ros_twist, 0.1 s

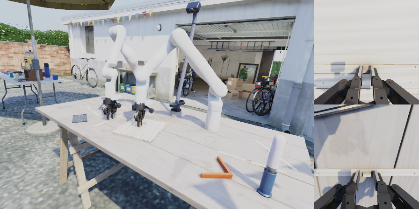R 447 -286 30, 0 0 -100, 99 11 0, 32. L 400 -41 38, 0 0 -100, 96 28 0, 17. Camera 1170 656 466, -78 -57 -27, -60 80 6

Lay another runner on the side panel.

right_twist: {linear: {x: 0.001, y: -0.001, z: -0.003}, angular: {x: 0.00, y: 0.00, z: 0.00}}
right_gripper: {position: 0.000}
left_twist: {linear: {x: 0.000, y: 0.000, z: 0.000}, angular: {x: 0.00, y: 0.00, z: 0.00}}
left_gripper: {position: 0.000}
